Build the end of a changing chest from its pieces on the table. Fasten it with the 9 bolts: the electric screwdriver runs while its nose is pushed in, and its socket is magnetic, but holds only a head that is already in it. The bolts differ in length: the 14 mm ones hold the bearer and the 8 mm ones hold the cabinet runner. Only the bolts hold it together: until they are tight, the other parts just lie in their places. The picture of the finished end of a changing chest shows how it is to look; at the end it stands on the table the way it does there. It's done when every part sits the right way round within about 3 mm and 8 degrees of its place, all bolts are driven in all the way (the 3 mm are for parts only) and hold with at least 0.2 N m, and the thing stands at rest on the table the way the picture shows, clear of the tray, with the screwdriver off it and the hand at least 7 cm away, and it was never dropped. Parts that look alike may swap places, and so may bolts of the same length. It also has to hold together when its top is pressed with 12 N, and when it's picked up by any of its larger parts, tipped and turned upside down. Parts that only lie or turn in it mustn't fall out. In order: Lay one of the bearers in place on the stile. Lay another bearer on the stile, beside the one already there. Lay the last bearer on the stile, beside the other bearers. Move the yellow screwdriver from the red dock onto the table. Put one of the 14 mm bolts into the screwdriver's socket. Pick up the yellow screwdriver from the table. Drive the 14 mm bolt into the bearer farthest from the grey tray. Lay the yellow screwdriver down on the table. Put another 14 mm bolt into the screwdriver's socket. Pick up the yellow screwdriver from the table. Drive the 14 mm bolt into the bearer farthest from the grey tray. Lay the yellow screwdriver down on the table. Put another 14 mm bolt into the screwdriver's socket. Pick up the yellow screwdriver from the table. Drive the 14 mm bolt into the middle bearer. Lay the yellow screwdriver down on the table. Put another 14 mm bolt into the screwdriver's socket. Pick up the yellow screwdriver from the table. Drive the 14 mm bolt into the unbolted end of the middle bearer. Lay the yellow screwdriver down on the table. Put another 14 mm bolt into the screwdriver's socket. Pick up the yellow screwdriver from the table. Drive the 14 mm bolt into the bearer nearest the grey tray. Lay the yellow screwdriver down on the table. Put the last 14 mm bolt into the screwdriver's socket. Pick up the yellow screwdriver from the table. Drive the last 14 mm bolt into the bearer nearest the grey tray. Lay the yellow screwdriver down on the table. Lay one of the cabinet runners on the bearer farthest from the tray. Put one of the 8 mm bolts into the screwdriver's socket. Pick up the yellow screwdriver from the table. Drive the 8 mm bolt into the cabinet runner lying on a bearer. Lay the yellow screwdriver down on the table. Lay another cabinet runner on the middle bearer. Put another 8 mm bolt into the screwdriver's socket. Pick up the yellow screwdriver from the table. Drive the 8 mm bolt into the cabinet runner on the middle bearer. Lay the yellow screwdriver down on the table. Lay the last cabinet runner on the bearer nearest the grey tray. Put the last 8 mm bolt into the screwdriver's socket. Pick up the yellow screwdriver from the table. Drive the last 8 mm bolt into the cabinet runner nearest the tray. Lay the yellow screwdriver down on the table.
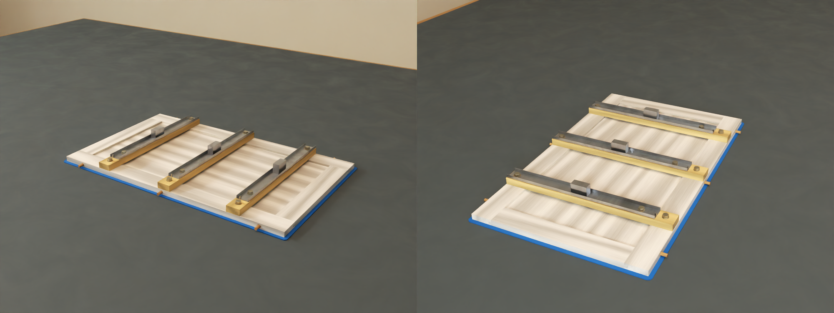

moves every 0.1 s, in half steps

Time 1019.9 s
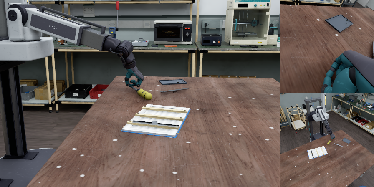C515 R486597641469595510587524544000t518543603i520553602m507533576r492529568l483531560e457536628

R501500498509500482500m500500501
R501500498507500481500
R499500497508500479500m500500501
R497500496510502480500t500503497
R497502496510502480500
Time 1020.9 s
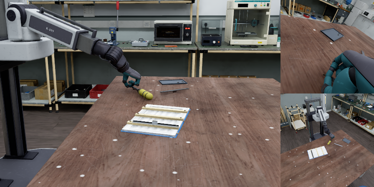C515 R486597640492598520590498544000t518544603i521552602m507533575r492529568l483531560e445541623

Rm500499496r500500496l500500498
Rt500505497i500496497r500500496
R501500498m500500498l501500499
Rt500505498
R498500504t501504498i501497498
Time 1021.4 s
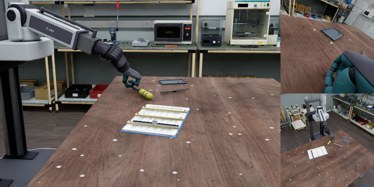C515 R486597641491598520590499544000t517544603i520552602m507532570r492529564l483531557e445541623

R496500507t501503499i501498499m500500501
R497500510t500502499i500498499m500500502r499501500l500500502
R497500510t500501499m500500504r499501501l500500503
R495500509m500501504r499501503l500501504
R496500507t500501500i500499499m500501505r500500503l501501505
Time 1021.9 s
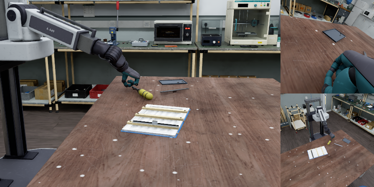C515 R485597643491598520590499544000t517544603i520552602m507533574r492530567l483531560e444540626

Rm500501504r500500503
Rm500501503r500500502l501500504
Rm500501503r500500501
Rr500500501
Rl500500502
Rm500500501
hold
Rr499500500
Rm499500501
Rl500501501
hold
hold
Rl501500501
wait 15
R502498501t501500500i500499500m500500501r501500500l501500501
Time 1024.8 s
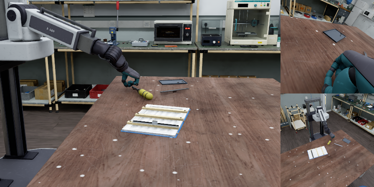C515 R484597644491598520590499544000t517544603i520553602m506534580r491530572l482531565e444540626

R501492503t500496501i499503501m500501503r500500502l500501502
R499484502t500491501i499508502r500501503l500501504
R500472500498500499500t500490500i499509502m500501503r500501503l499502504
R505466494496500498500t500498500i500501500m500501503r500501503l500501502
R512468486493502496500t500498500i500501500m500501503r500501502l500501502
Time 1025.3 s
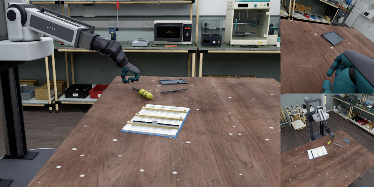C515 R485590643492598518590499544000t517536604i519559604m506535584r492531577l482532568e443536627

R515472479487504495500t500496500i499503500m500501503l500500502
R519474472483504494500t500492500i498508501m500501502l500500502
R520478470483502494500t500490501i499510501
R523480469485502495500t499489501i498511501
R518484473488502494500t499491501i499509500
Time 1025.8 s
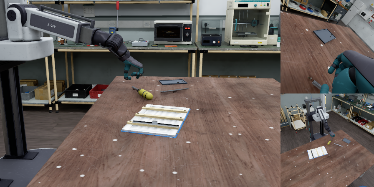C515 R490584635498600504591500542014t517525605i517571605m506536587r492532578l482532570e445529626

R512490481489502495500i499506500
R506494488493502496500
hold
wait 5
Rt500499501i500501502m500500501
Rt501496505i500508509m499505508r499501505l500500502
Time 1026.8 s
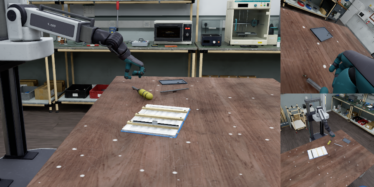C515 R491583633500600500591500541020t516521605i517576605m506536587r492532578l482532570e445527626

Rt503485513i501518514m498525528r498508524l499504513
Rt500476515i503523512m498545534r496535542l494523531
Rt496475511i504517506m499556526r497561537l491551532
Rt498483505i504508501r498563519l492558517
Rt500491501i502505499m500525501l493546500
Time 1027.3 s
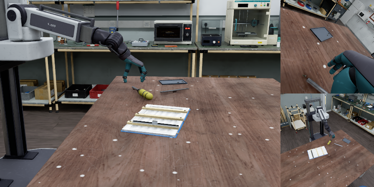C515 R491583633500600500591500541087t515493622i520600620m504591623r487585623l473576606e445527626

Rm500514500r500520497l500521495
Rt499499500m500508500l500509496
Ri500499500m500499500r500503499l501504498
R505500496t499504500i500496501m500492500r500497499l500501500
R508500488t499508500i500493502m500489500r500493500l500497502
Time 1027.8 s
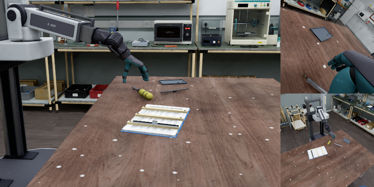C515 R491583633500600500591500541093t515490622i521602619m504602623r487605620l472599600e445527626

R514500473t500510500i500492503m500489500r500490500l500494503
R517500462t500511500m500489500r500489500l500493503
R519500454t500511500i500494502m500490500r500489500l500492503
R523500451t500511500i500493501m500495500r500490500l500492503
R524500449t500509500i500491501m500496500r500496500
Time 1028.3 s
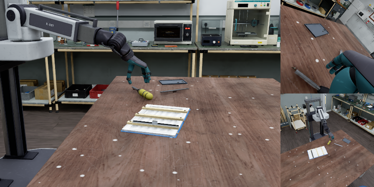C515 R496583623500600501591500541066t515507622i521591622m504585623r487588620l472589604e450527617

R524500449t500499500i500498501r500496500l501496501
R521500450t500503500i500497501m500496500r500497500
R520500452t500508499i500495500m500496499
R517500462t500511499
R514500473t500509499i500494500
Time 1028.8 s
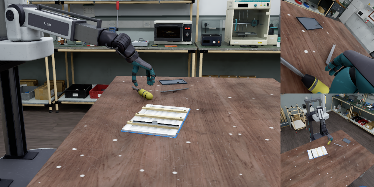C515 R501583610500600501591500541050t515516622i521582623m504580622r488584620l473585605e456528606

R509500487t500494500i500501499m500503500l500498501
Rt500493501i500502500
hold
R500502500499500502500t500498500l500501500
hold
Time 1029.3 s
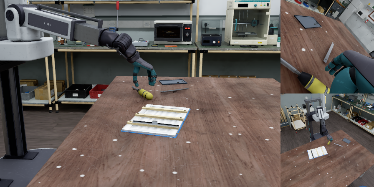C515 R502583609500600500591500541056t515512622i521583623m504583622r488584620l473583606e457528605

hold
Rl500501500
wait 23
R502502501
R503510499
R503522499
R503534499499502497500
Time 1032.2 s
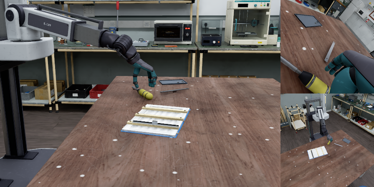C515 R502585609499600500591501541056t515512622i521583623m504583622r488584620l472584606e457530605

R504538500
R503538499500500500500
R503530499
R500520500
R500510500
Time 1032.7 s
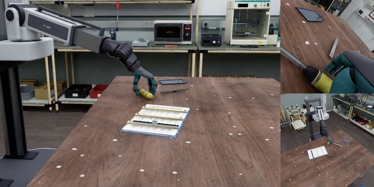C515 R503594609500600500592500540056t515512622i521583623m504583622r488584620l472584606e457537605

hold
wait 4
Ri500501500
Rt500504500i500497500m500497500r500497500l500497501
Rt500505500i500496500m500495500r500496500l500495501
Rr500496500
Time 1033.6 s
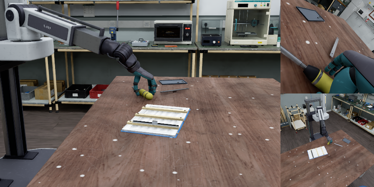C515 R503594609500600500592500540049t515516622i521580623m504580622r488581620l472581607e457537605

Ri500496500m500496500r500495500l500496501
Ri500496500m500496500r500495500
Ri500496500m500496500r500494500l500497501
Rt499502500i500495500m500496500r500494500l500496501
Rt499503500i500494500m500496500r500494500l500495501
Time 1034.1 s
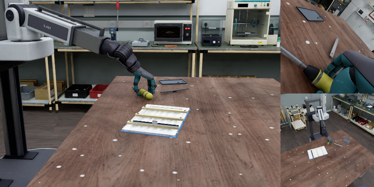C515 R503594609500600500592500540042t515518622i521575623m504574622r488574620l472577607e457537605

Ri500494500m500496500r500494500l500495500
Rt500505500i500494500m500496501r500494500l500495500
Rt500505500i500494500m500496501r500494500l500496500
Rt500505500i500494500m500496500r500494500l500494500
Rt500500499i500493500m500494500r500499499l500494500
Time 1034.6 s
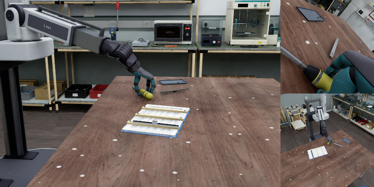C515 R503594609500600500592500540032t515521623i521567623m504568623r487567620l472568608e457537605

Ri500498500m500494500l500495500
Rm500497500l500495500
Rt501509499i500496499m500500499r500499500
Rt501514498i500493499m500500499
Rm500499499r500499500
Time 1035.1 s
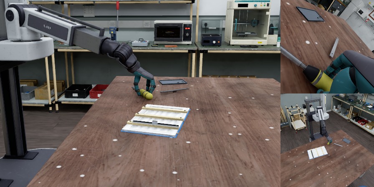C515 R503594609500600500592500540030t515521622i521566623m504567623r487567620l472562608e457537605

Ri500493499m500497499r500498499
Rt501511498i500492499r500497499
Rr500498499
Rt501513497
Rt502524493i499487497m500495498r500498500
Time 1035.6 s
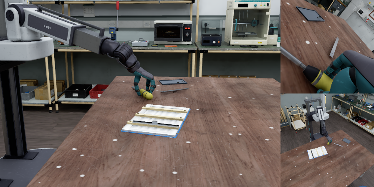C515 R503594609500600500592500540030t515521622i521565623m504566623r487566619l472562608e457537605

Rt504536486i499480495m500491497r501496499l501499500
Rt505540483i499477493m500490496r501495499l501498500
Rt505540482i499476492m500489495r501494498
Rm500489496l500497500
Rt504540482r500495499
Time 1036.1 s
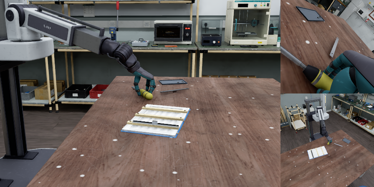C515 R503594609500600500592500540028t515522622i523564623m504565622r488566619l473561608e457537605

Rr500496499l500498500
Rl499500500
Rr500496499
Rl500501500
Rl501500500
hold
Rl500499500
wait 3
Rm501490496
hold
Ri496477492
hold
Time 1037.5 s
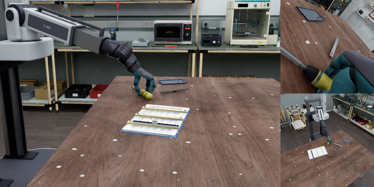C515 R503594609500600500591500540028t515522622i520564623m504565623r487565619l472561608e457537605

hold
Ri501477493r501495499
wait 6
Rl499500500
hold
hold
Rt504539483i501477493m500491497
R503496499t504535486i501480494m500492497r500496499
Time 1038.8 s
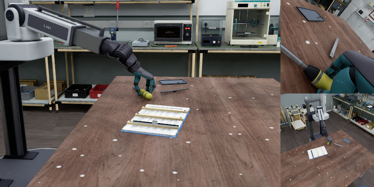C515 R503594609500600500591500540028t515522622i521564623m504565623r488565619l472560608e457537605

R503488499t503533488i500481495m500493498
R509476500t502531489i499482495
R516464499t502530489i499482495m501494498r500497499l501500500
R525462499502498501500t502530490i500484496
R534466499502496501500t501529490
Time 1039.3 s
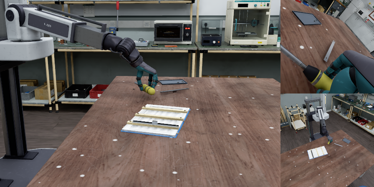C515 R506588609500600500591500541028t515521623i521564623m504565623r488564619l472561608e460532605

R541484499502496501500i500485496m500495498
R541504499502496501500
R535520498t502528490i499486496r500498499
R524528497500498500500
R513524497500498500500t502528491
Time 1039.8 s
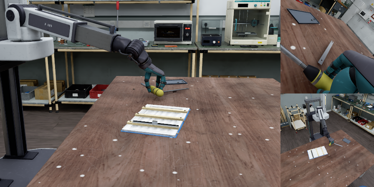C515 R515590608499600501590501544028t515522622i521565623m504565623r488565619l473561608e470534603

R504518500
R502508501t501527491r500498500
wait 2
Rr500497499
Rr500496499
hold
